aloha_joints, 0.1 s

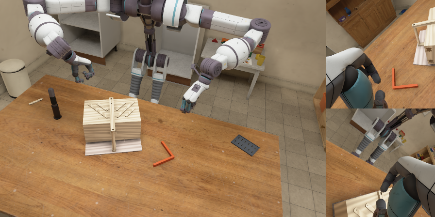R joints 111 48 -98 102 126 -85 -117, 593 -144 313, 14 21 -97, -95 30 -7, 9, tips 24 37 134, 26 78 135, 8 55 93. L joints 53 91 -45 122 75 -45 17, 564 432 273, 0 -1 -100, -94 34 0, 8, tips 24 -38 133, 26 -79 136, 9 -54 93. Torso joints 516. Base. Camera 1588 532 1150, -74 -17 -65, -29 95 8
[0.922, 1.590, -0.791, 2.131, 1.317, -0.783, 0.294, 0.07, 0.024, -0.038, 0.133, 0.026, -0.079, 0.136, 0.009, -0.054, 0.093, 1.939, 0.831, -1.702, 1.780, 2.207, -1.481, -2.035, 0.07, 0.024, 0.037, 0.134, 0.026, 0.078, 0.135, 0.008, 0.055, 0.093, 0.516, 0.000, 0.000, 0.000]

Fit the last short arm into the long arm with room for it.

[0.924, 1.591, -0.789, 2.133, 1.317, -0.787, 0.295, 0.07, 0.024, -0.038, 0.133, 0.026, -0.079, 0.136, 0.009, -0.054, 0.093, 1.940, 0.929, -1.711, 1.745, 2.262, -1.435, -1.938, 0.08, 0.024, 0.037, 0.133, 0.026, 0.078, 0.135, 0.008, 0.055, 0.092, 0.516, 0.000, 0.000, 0.000]
